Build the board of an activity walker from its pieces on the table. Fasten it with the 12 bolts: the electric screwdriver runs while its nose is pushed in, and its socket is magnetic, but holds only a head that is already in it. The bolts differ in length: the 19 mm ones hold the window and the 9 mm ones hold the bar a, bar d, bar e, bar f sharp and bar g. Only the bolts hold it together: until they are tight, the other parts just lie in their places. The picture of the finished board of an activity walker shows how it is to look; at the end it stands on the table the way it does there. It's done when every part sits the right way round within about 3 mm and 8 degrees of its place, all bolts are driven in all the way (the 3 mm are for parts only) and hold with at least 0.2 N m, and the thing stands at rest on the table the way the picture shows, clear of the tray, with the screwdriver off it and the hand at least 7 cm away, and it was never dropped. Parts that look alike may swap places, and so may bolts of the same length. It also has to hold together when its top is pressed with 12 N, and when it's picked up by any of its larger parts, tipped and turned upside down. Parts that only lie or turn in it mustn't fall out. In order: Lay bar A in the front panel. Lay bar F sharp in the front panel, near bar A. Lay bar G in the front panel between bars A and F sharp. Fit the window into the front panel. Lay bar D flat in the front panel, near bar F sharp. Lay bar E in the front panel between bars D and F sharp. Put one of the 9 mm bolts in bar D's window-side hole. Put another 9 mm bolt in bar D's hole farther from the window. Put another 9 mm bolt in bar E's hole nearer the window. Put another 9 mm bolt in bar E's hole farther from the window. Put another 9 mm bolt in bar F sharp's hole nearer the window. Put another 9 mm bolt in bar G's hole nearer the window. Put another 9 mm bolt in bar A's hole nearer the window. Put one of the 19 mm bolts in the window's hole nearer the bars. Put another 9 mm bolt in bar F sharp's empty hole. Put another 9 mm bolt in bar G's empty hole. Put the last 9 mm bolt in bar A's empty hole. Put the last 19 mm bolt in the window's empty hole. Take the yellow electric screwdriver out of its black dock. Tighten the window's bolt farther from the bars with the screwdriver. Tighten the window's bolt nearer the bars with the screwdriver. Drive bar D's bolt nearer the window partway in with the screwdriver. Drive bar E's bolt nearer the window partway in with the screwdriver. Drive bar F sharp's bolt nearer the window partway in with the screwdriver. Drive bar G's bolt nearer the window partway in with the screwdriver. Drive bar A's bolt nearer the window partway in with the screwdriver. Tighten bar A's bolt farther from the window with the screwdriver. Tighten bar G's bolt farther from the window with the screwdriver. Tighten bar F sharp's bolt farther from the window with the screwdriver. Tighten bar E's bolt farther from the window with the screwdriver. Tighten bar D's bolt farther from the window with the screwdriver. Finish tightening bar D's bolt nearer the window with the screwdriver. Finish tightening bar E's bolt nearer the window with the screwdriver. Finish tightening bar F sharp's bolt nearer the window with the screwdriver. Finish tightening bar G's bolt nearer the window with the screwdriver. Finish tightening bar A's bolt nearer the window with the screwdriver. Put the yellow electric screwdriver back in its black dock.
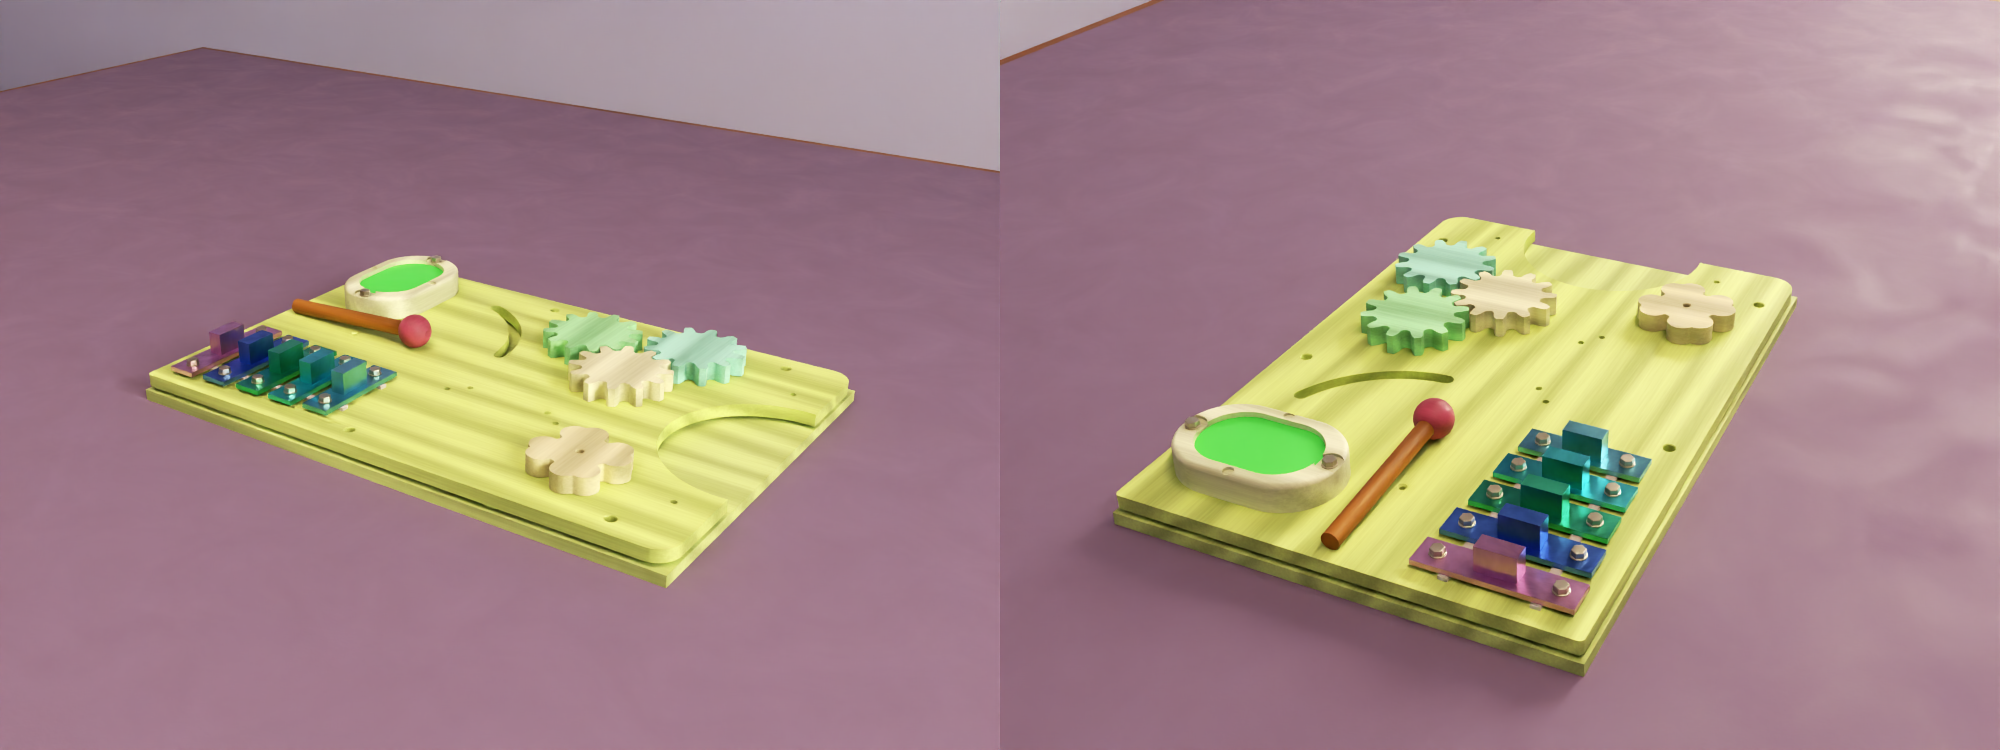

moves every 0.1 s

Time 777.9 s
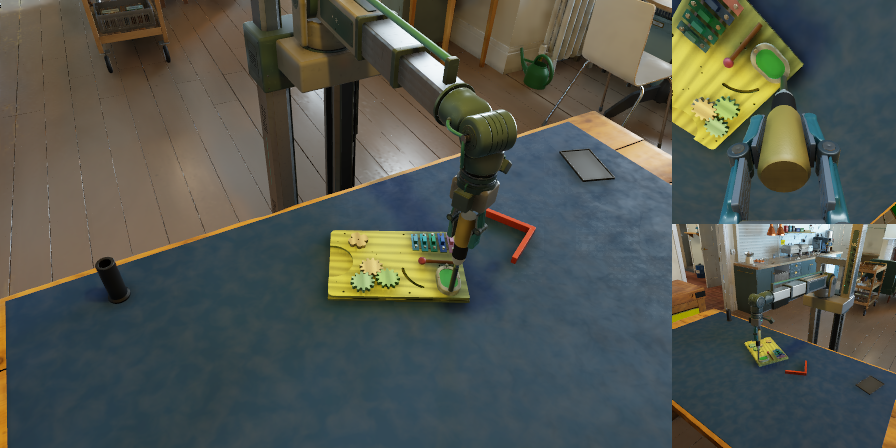C542 R558668426500600500572500431034e550611450

hold
hold
hold
hold
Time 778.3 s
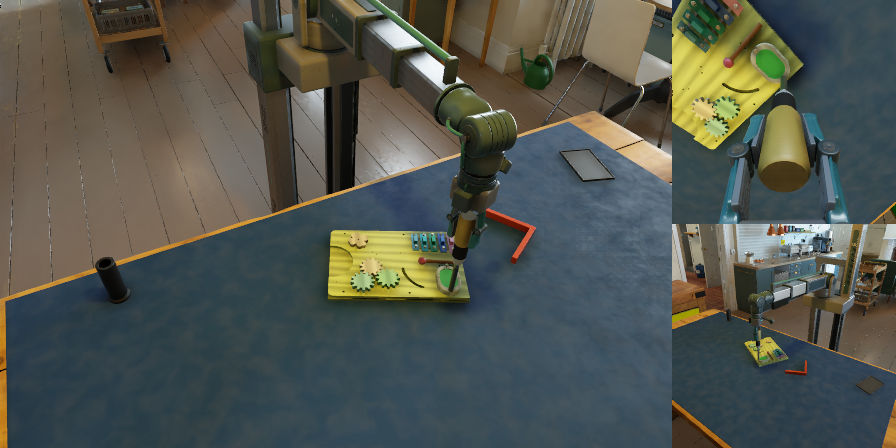C542 R558668426500600500572500431034e550611450

hold
hold
hold
hold
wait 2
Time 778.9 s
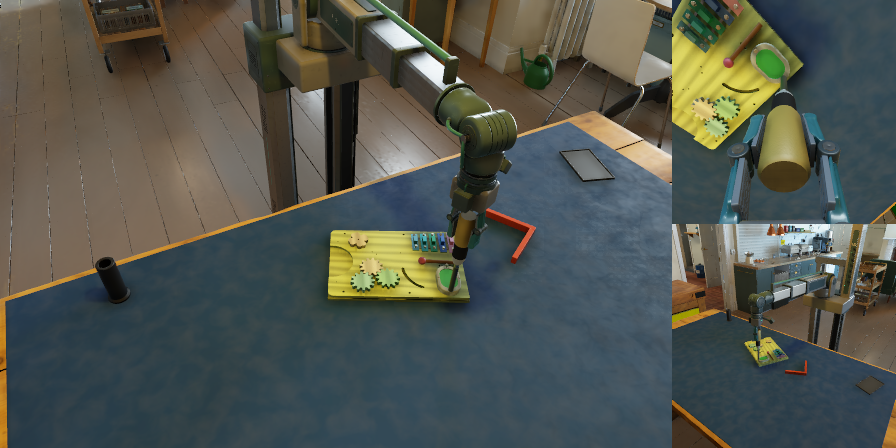C542 R558668426500600500572500431034e550611450

hold
hold
hold
hold
hold
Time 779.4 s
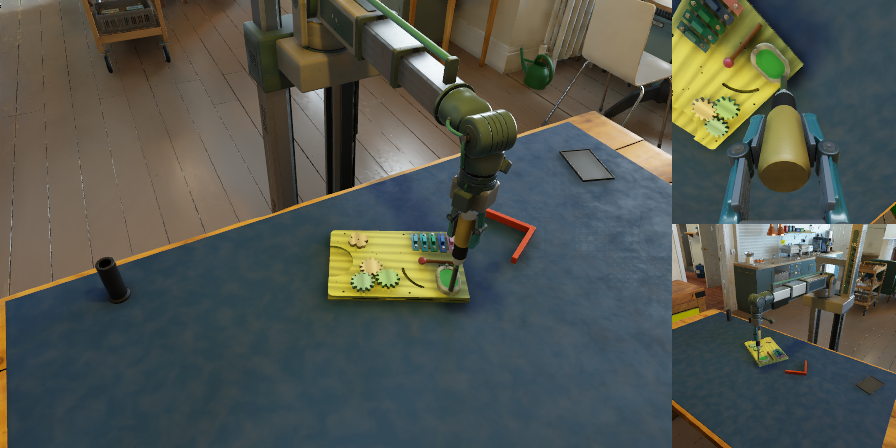C542 R558668426500600500572500431034e550611450

hold
hold
hold
hold
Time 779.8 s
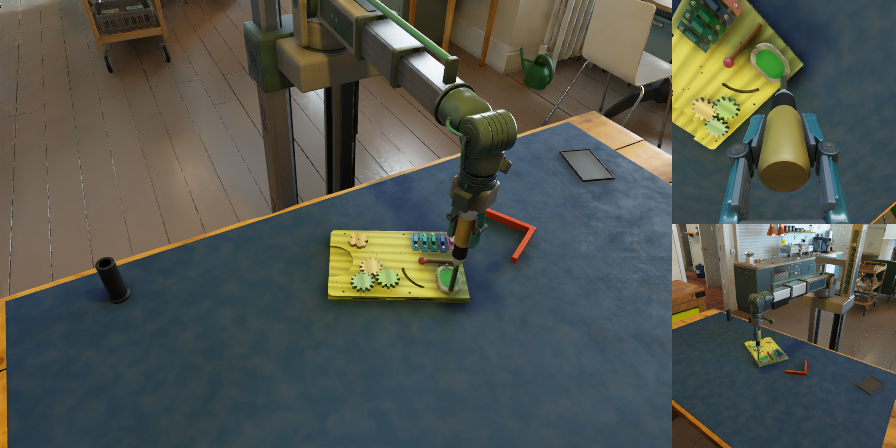C542 R558668426500600500572500431034e550611450

hold
hold
hold
hold
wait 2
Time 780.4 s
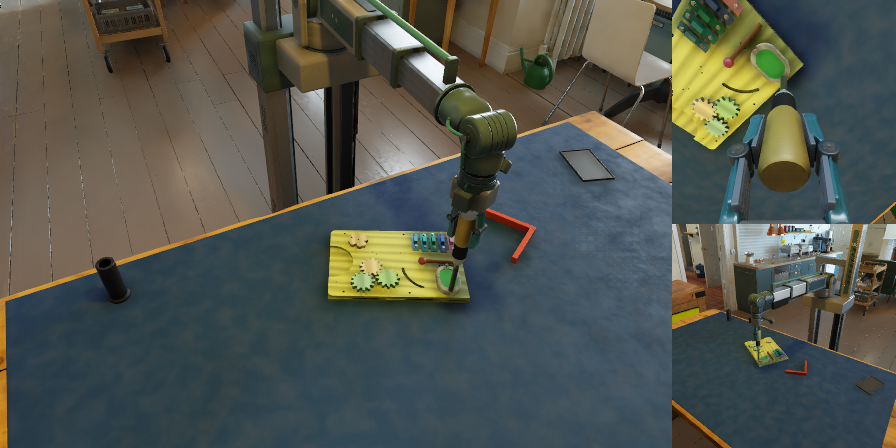C542 R558668426500600500572500431034e550611450

hold
hold
hold
hold
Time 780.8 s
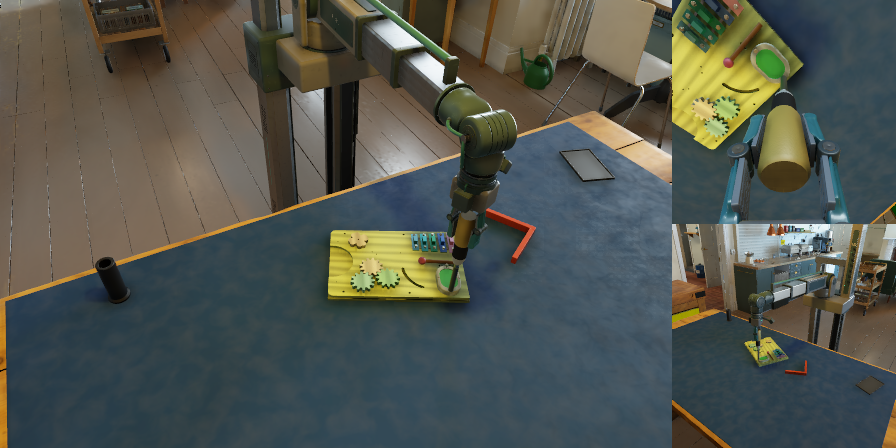C542 R558668426500600500572500431034e550611450

hold
hold
R499500500
R498500502499500499500
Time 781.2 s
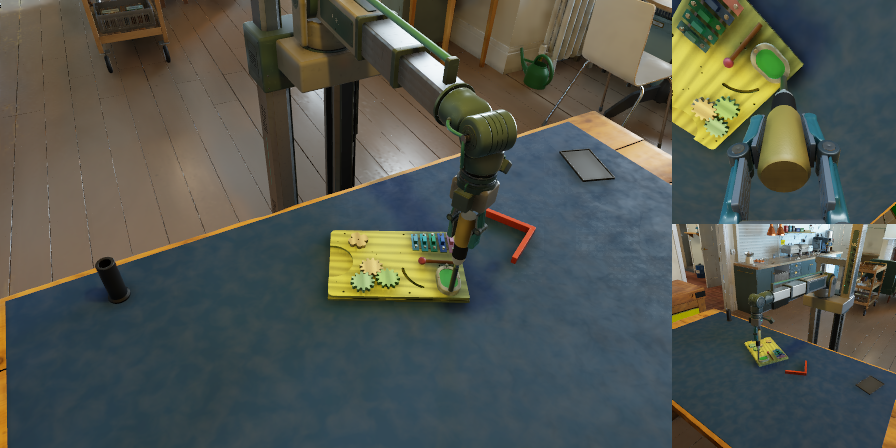C542 R558668426500600500572500431034e550611450

R495500505497500497500
R491501509494500494500
R487501512492500491500
R485502514490500490500
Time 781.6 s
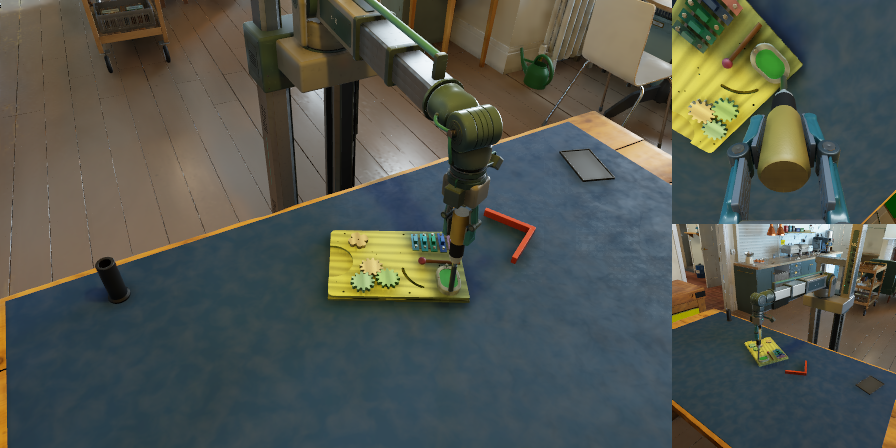C542 R555668429506600494572491431034e544611456

R484503514490500490500
R485504514490500490500
R485505514490500490500
R485506514490500490500
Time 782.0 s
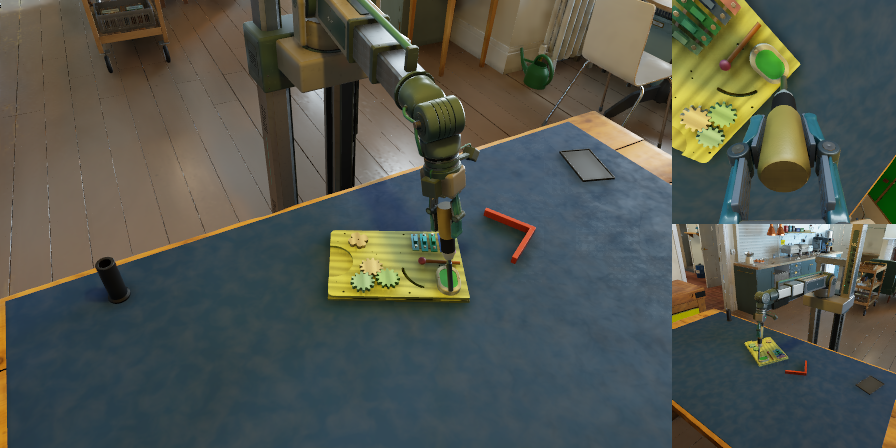C542 R550669434518597482570474433034e533614468

R486506513491500490500
R488504511492500492500
R492501508495500494500
R497495505
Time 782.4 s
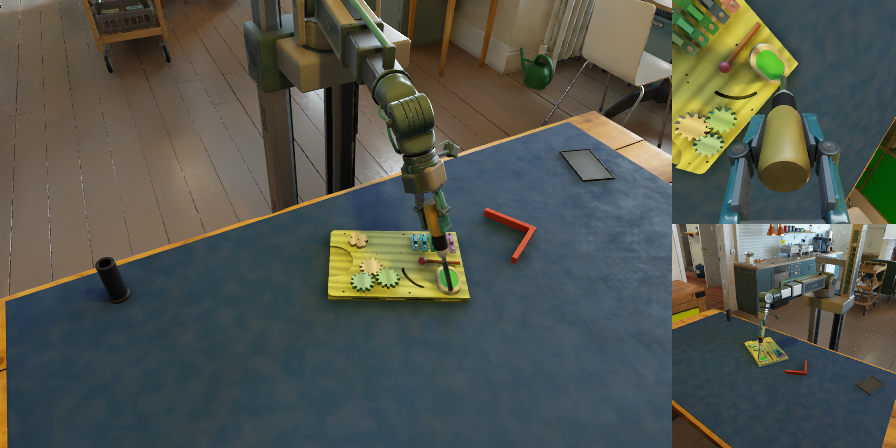C542 R546671438528592472566460437034e524617478

R502489503501500501500
R508485504505500506500
R514485506509500510500
R519487509513500513500
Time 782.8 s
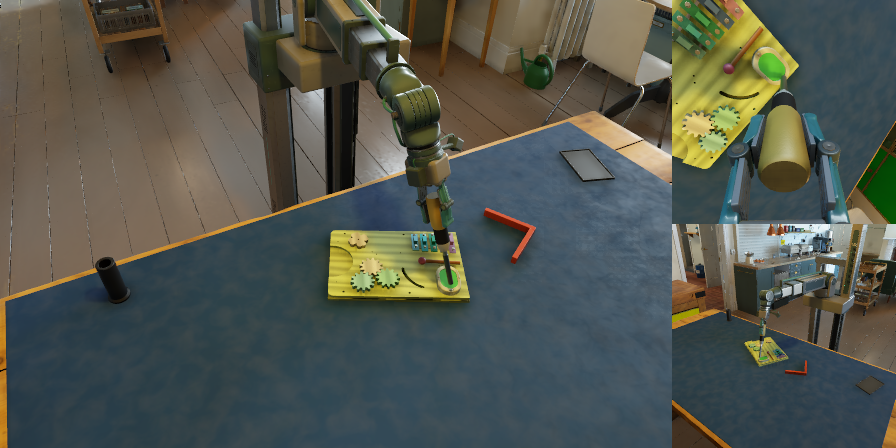C542 R548667439524594476568466435034e528613477

R522489510514500515500
R523492510515500516500
R522494508514500515500
R517496506511500511500
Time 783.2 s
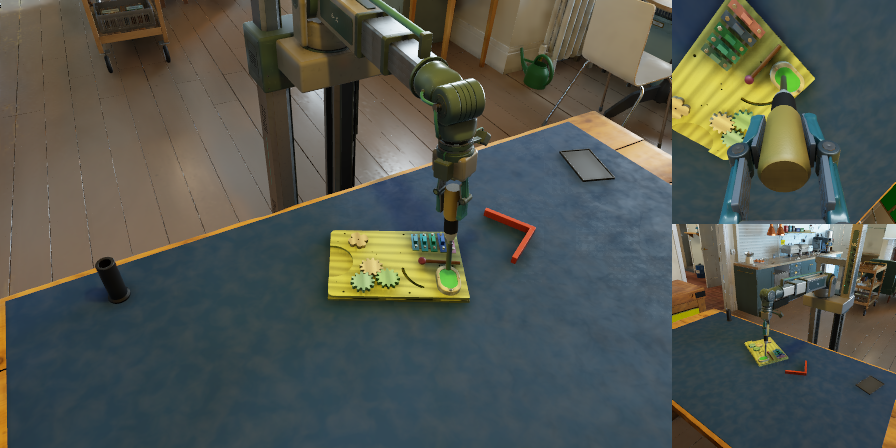C542 R555664442507600493572490431034e543608470

R511497505507500507500
hold
hold
hold
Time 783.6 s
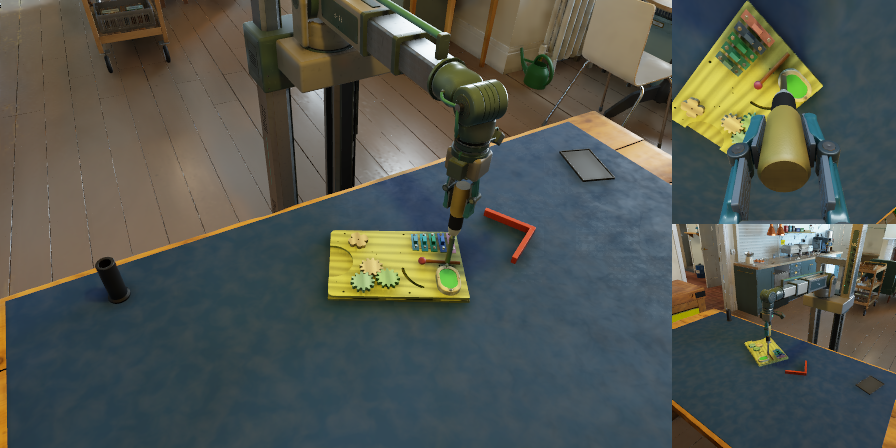C542 R558664444500600499572499431034e549607467

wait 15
R500500500
R500502500
R500503500
R500504500
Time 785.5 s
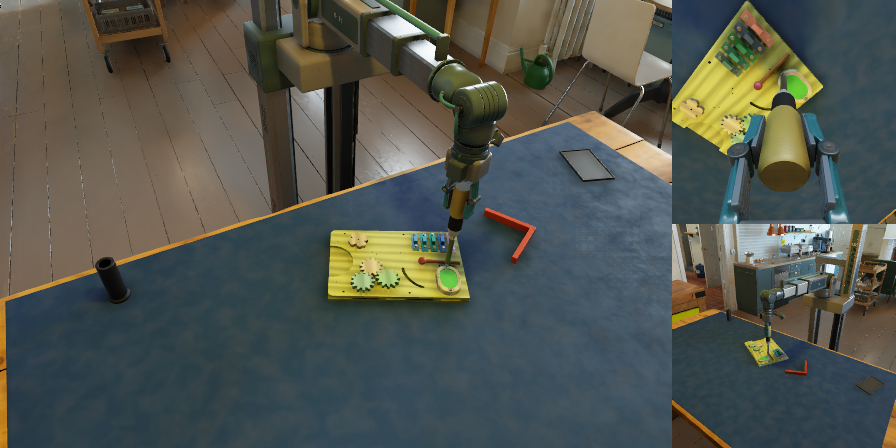C542 R558665444501600499572499431034e549608467

R500504500
R500503500
R500503500
R500502500
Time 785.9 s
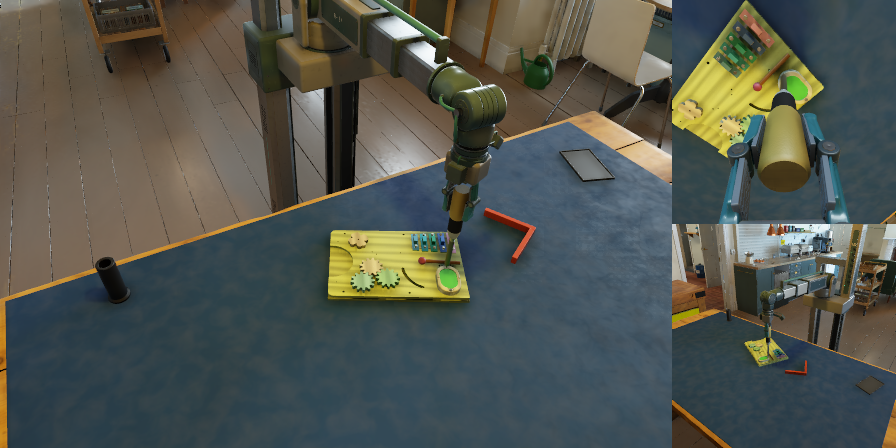C542 R558666444501600499572499431034e549609467

R500503500
R500503500
R500504500
R500505500
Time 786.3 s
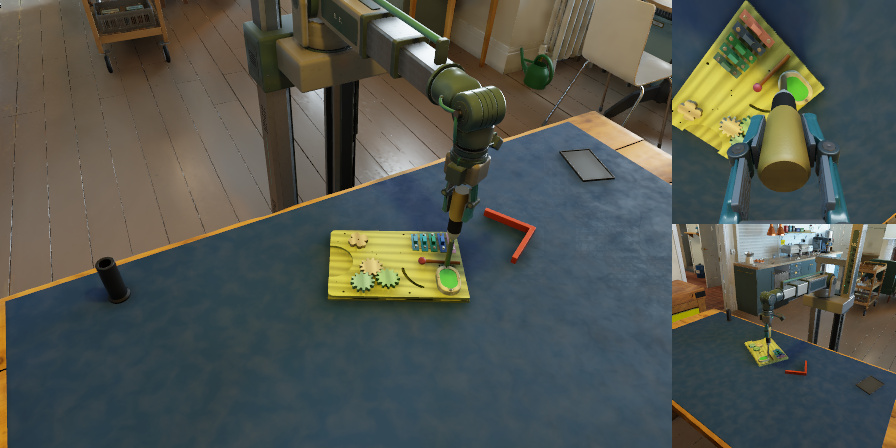C542 R558667444501600499572499431034e549610467

hold
R500504500
hold
hold
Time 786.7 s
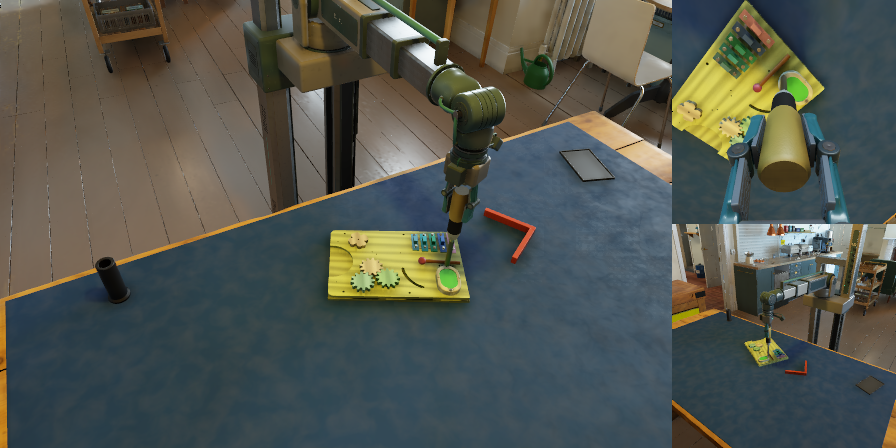C542 R558667444501600499572499431034e549610467

R500504500
hold
hold
hold
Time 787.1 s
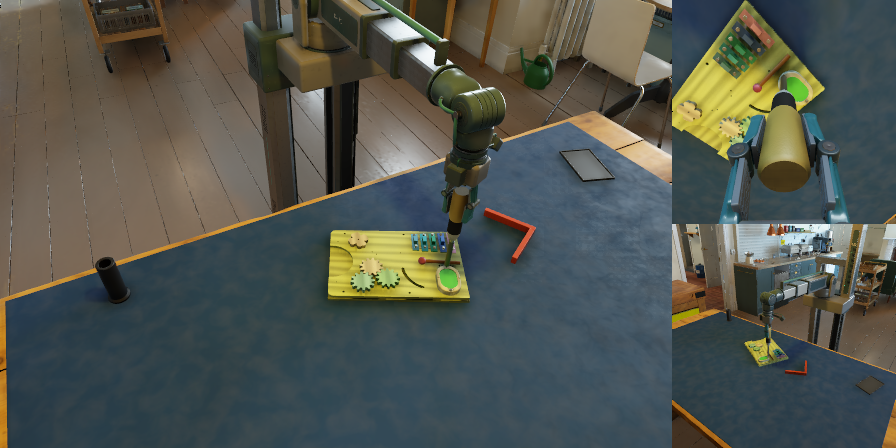C542 R558667444501600499572499431034e549610467

hold
R500504500
hold
hold
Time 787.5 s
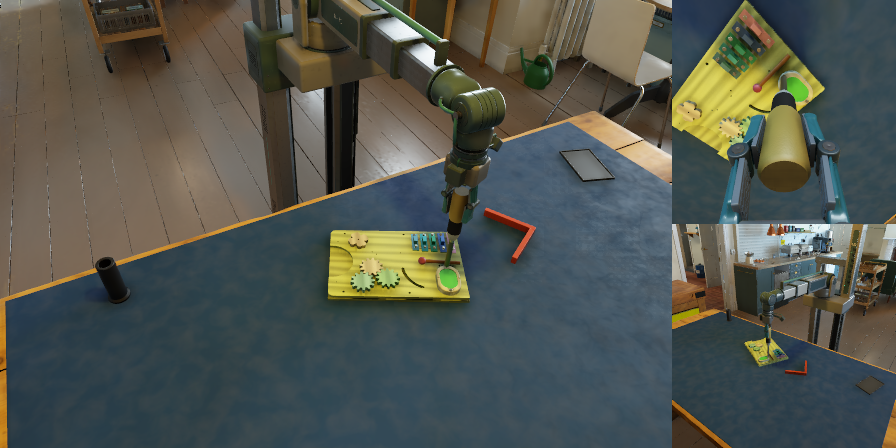C542 R558667444501600499572499431034e549611467

hold
hold
hold
R500504500
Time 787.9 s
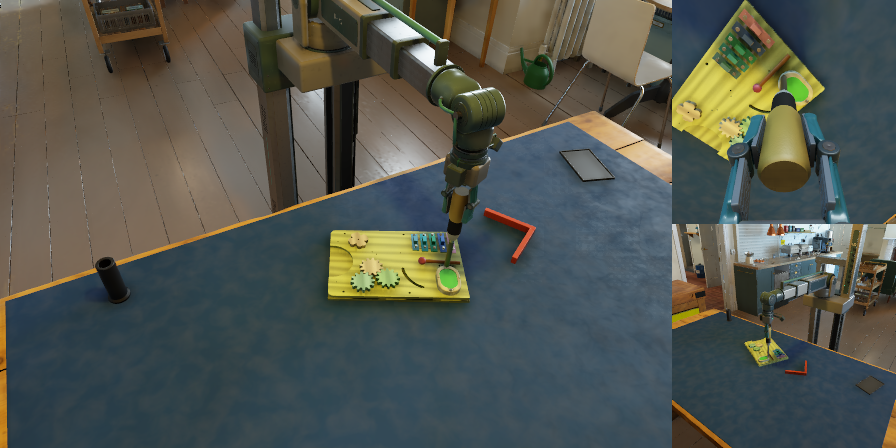C542 R558667444501600499572499431034e549611467

hold
R500504499
hold
hold
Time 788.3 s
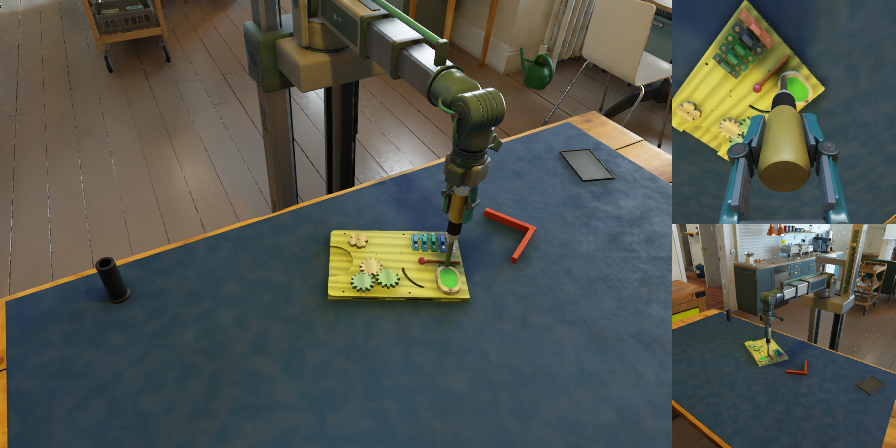C542 R558668444501600499572499431034e549611467

hold
R500504500
hold
R500504500
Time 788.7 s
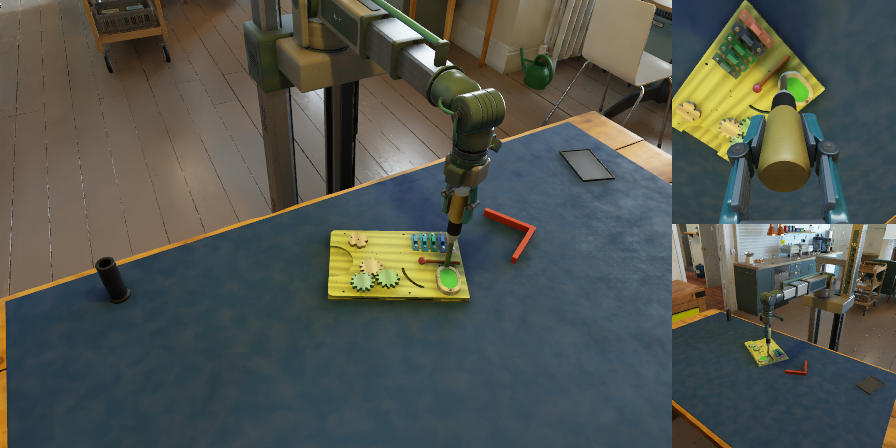C542 R558668444501600499572499431034e549611467

hold
R500504500
hold
R500504500
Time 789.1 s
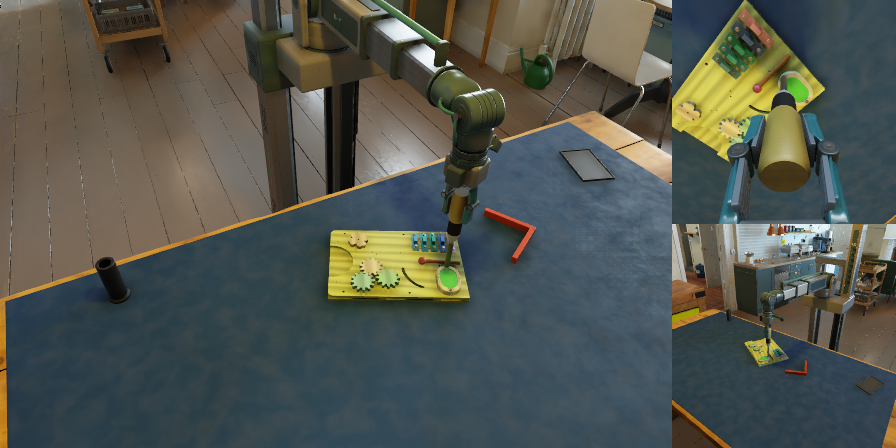C542 R558668444501600499572499431034e549611467

hold
hold
hold
R500504500
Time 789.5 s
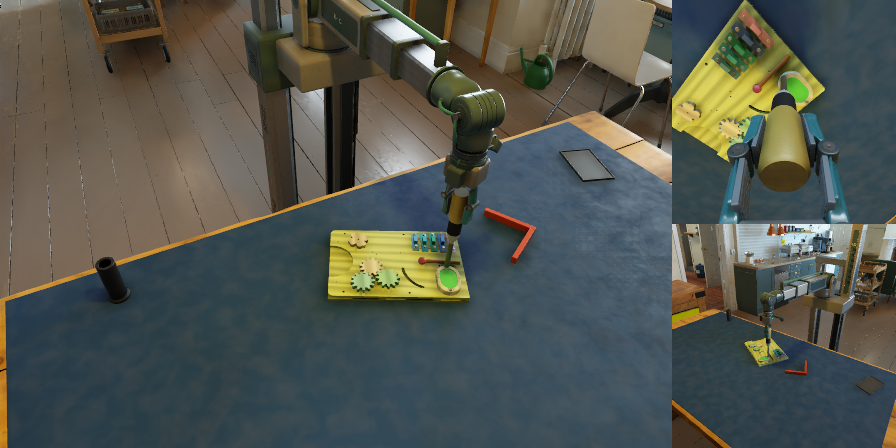C542 R558668444501600499572499431034e549611467

R500505500
hold
hold
hold
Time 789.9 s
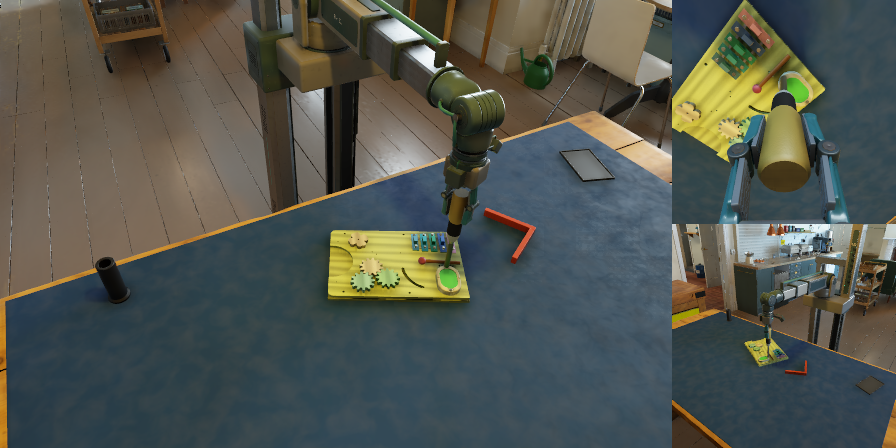C542 R558668444501600499572499431034e549611467

hold
hold
R500504500
hold
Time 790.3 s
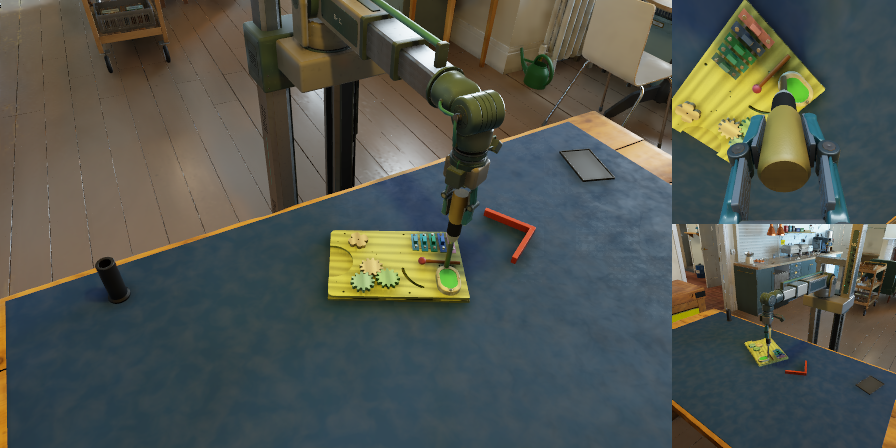C542 R558668444501600499572499431034e549612467

hold
hold
hold
hold
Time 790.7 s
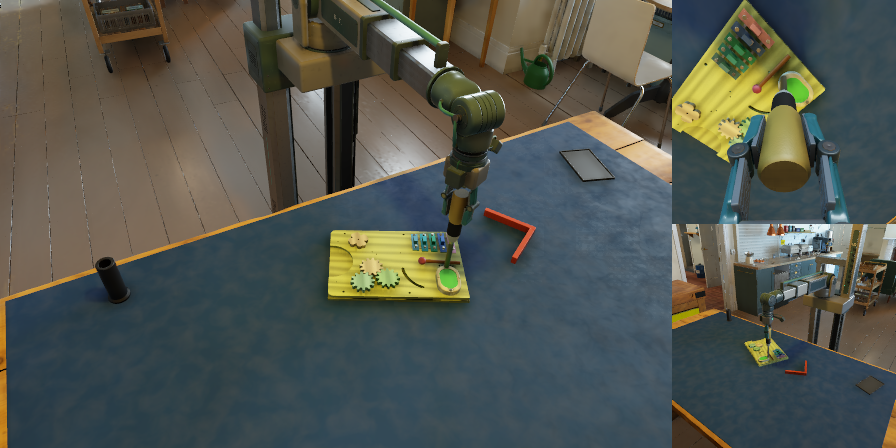C542 R558669444501600499572499431034e549612467

hold
hold
hold
hold
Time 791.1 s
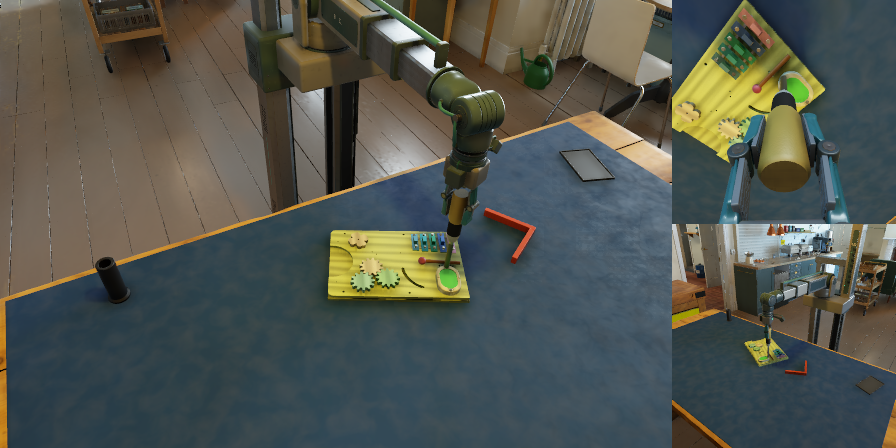C542 R558669444501600499572499431034e549612467

hold
hold
hold
hold
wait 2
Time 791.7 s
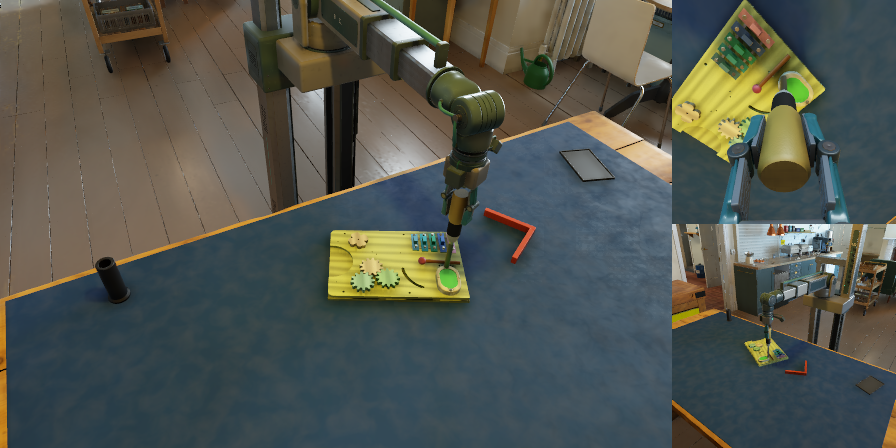C542 R558669444501600499572499431034e549612467

hold
hold
hold
hold
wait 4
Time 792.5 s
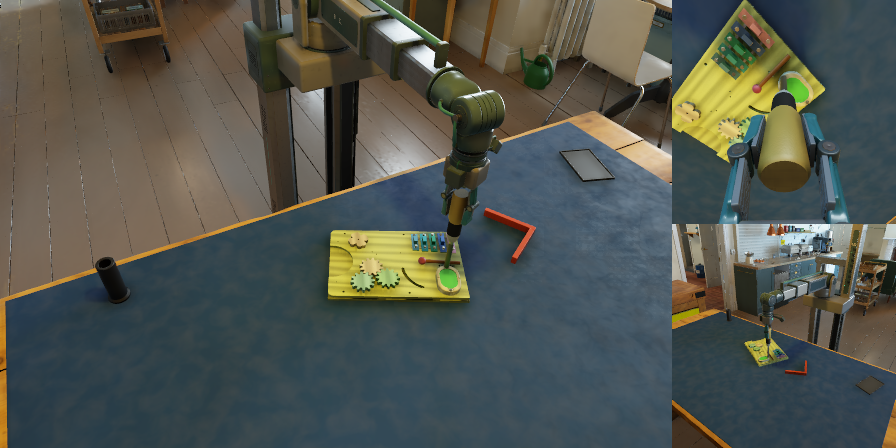C542 R558669444501600499572499431034e549612467

hold
hold
hold
hold
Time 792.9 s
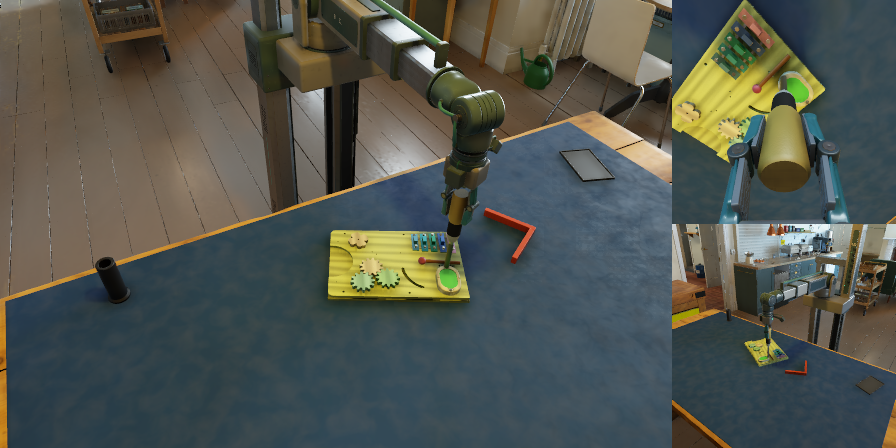C542 R558669444501600499572499431034e549612467

hold
hold
hold
hold
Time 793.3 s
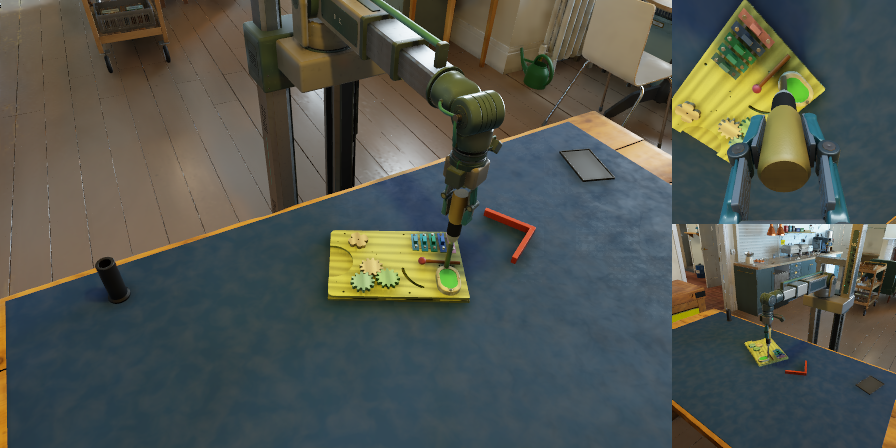C542 R558669444501600499572499431034e549612467

hold
hold
hold
hold
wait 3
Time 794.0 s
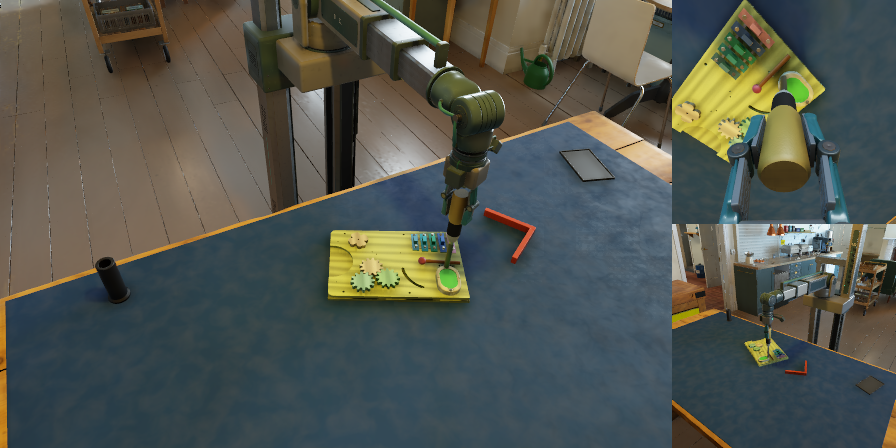C542 R558669444501600499572499431034e549612467

hold
hold
hold
hold
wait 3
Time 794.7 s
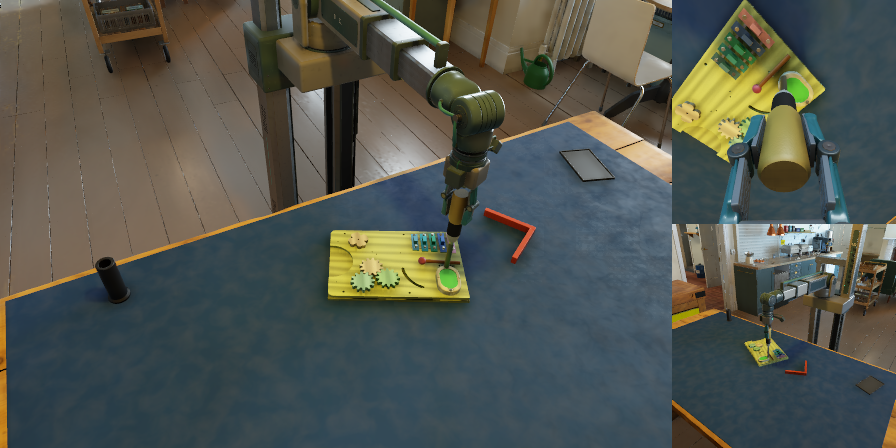C542 R558669444501600499572499431034e549612467

hold
hold
hold
hold
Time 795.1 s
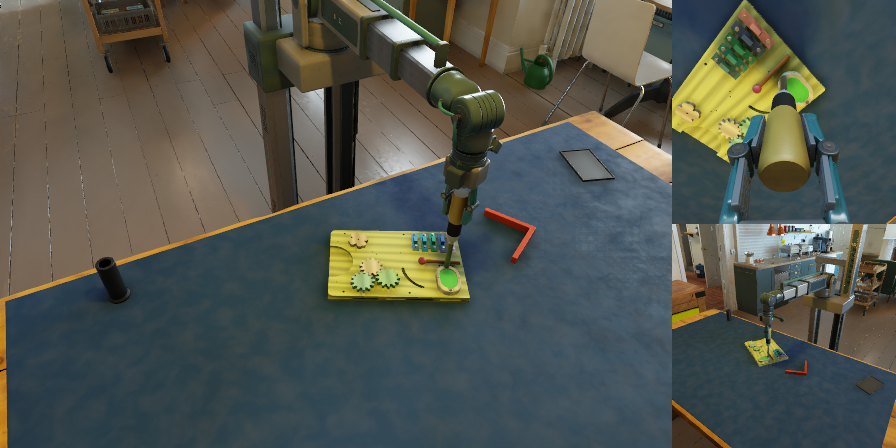C542 R558669444501600499572499431034e549612467

hold
hold
hold
hold
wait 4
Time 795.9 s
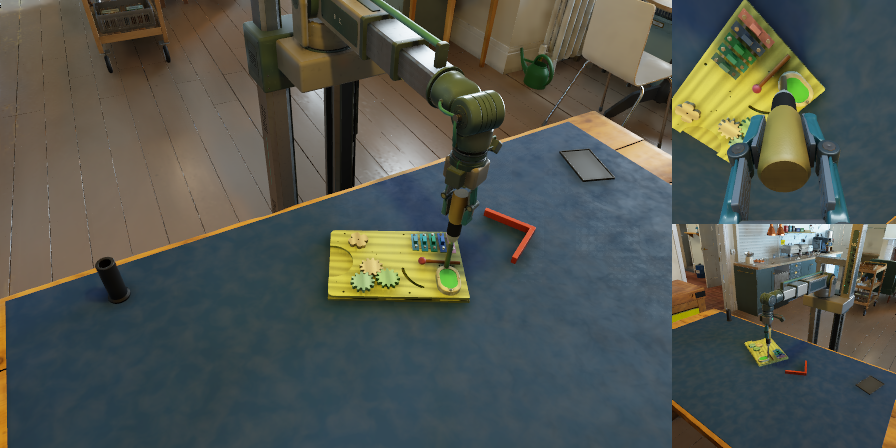C542 R558669444501600499572499431034e549612467

hold
hold
hold
hold
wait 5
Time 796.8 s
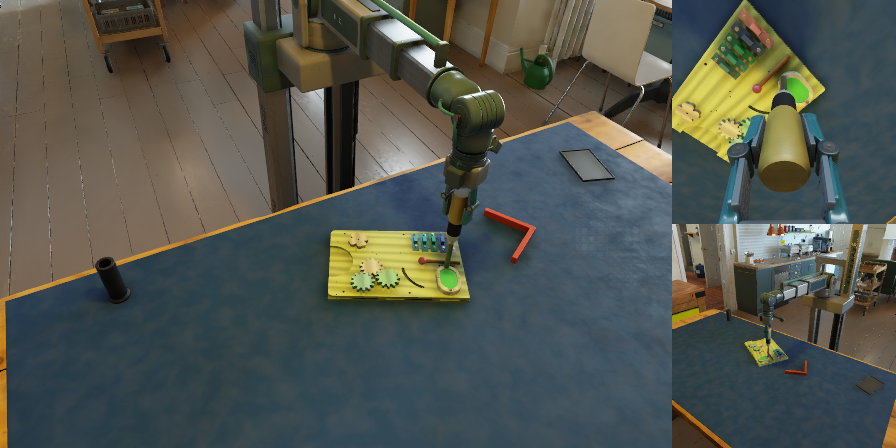C542 R558669444501600499572499431034e549612467

R500503500
R500502500
R499500500
R498499502499500499500
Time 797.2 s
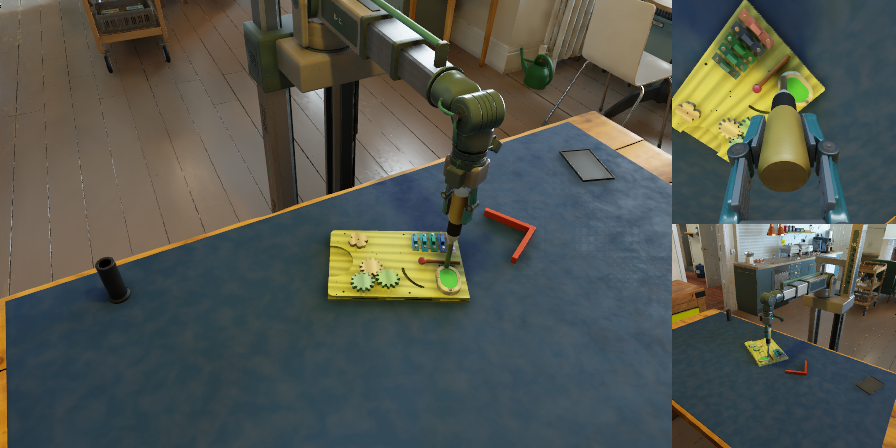C542 R558668444501600499572499431034e549611467

R494499505496500496500
R490500510493500493500
R486501513491500491500
R485502514490500490500
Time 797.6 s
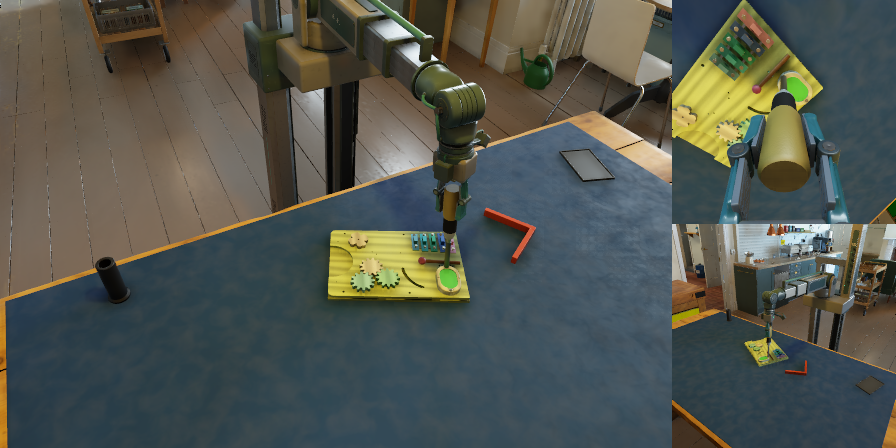C542 R555668447509599491572488431034e542611474

R485503514490500490500
R485504514490500490500
R485505514490500490500
R485506514490501490500
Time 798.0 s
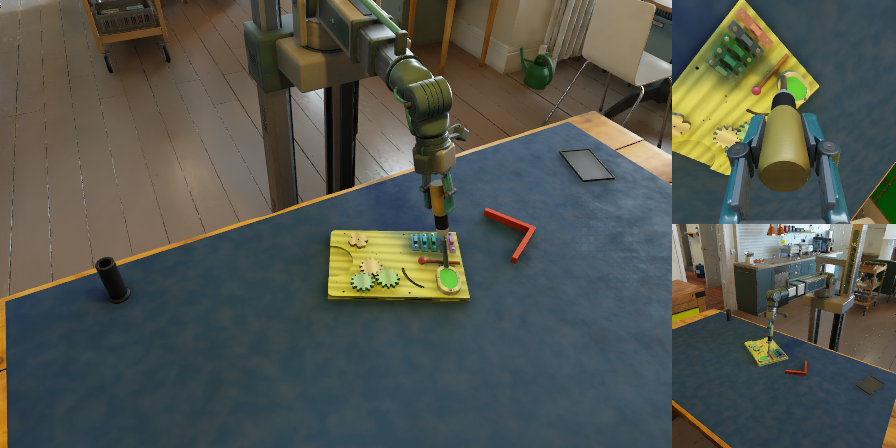C542 R549670452521596480569471434034e531614486

R486505512491501490500
R489504510493501492500
R494498507495500496500
R499492504498500499500
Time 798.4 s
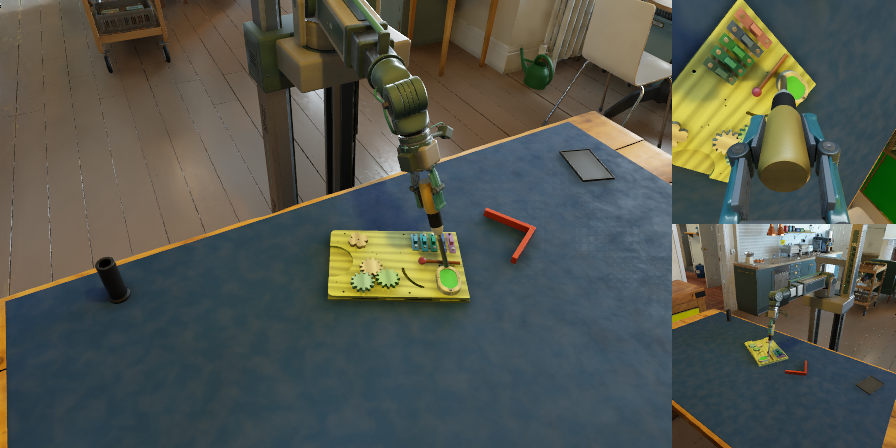C542 R546671455529592472566460436034e523617495

R507486503502500503500
R515484503507500507500
R524485504511500511500
R529486504514500514500
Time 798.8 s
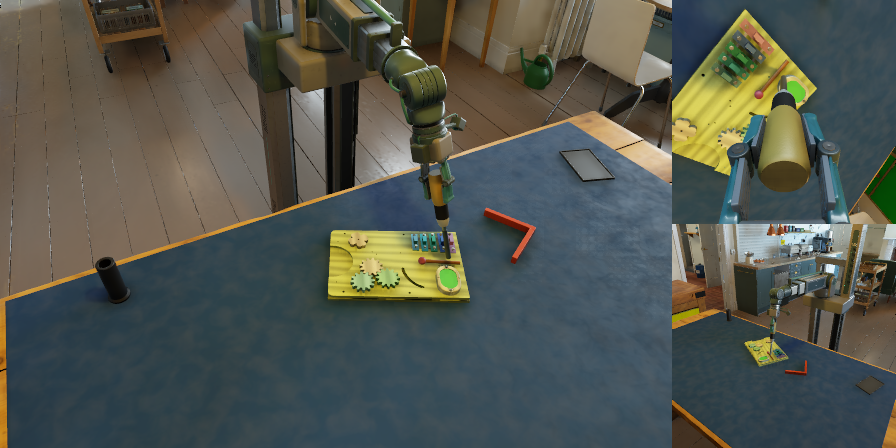C542 R551666456521596480569471434034e529612492

R532489505515500515500
R533492505515500516500
R528495504512500513500
R521497503509500510500
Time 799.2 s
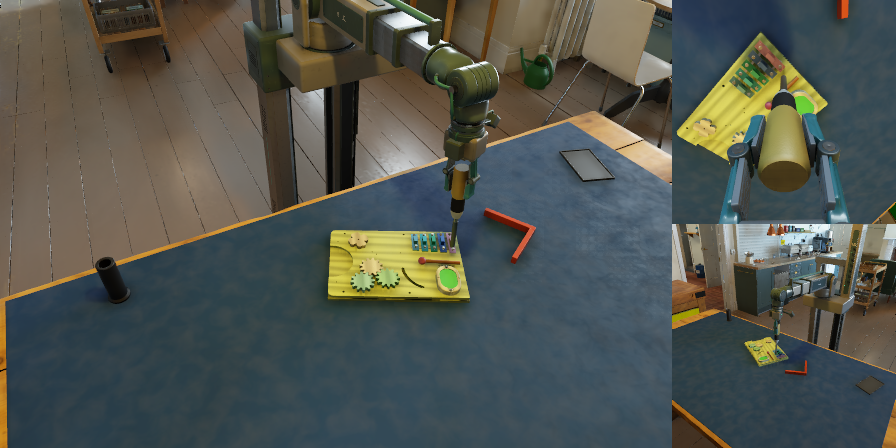C542 R561663458505600494572493431034e548607483

R512498502506500506500
hold
hold
hold
hold
